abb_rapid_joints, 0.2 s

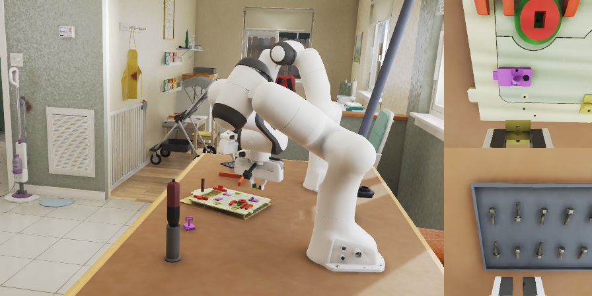R joints -20 23 -8 140 10 18 -173, 478 -591 46, 0 0 -100, -68 -74 0, 9. L joints -19 59 72 133 -76 57 -187, 319 -48 76, -1 0 -100, 93 -38 -1, 20. Camera 208 1623 590, 15 -96 -22, -99 -16 4
T_ROB_R: MoveAbsJ [-19.8,22.7,-7.6,140.1,9.5,17.9,-173.4], vmax, fine, tool0;
T_ROB_R: g_MoveTo 8.5;
T_ROB_L: MoveAbsJ [-19.1,59.3,72.4,133.4,-76.3,57.3,-187.0], vmax, fine, tool0;
T_ROB_L: g_MoveTo 20.4;

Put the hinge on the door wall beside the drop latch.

T_ROB_R: MoveAbsJ [-19.8,22.7,-7.5,140.1,9.6,17.9,-173.4], vmax, fine, tool0;
T_ROB_R: g_MoveTo 9.3;
T_ROB_L: MoveAbsJ [-17.8,60.2,70.0,131.8,-77.8,56.5,-187.5], vmax, fine, tool0;
T_ROB_L: g_MoveTo 0.0;
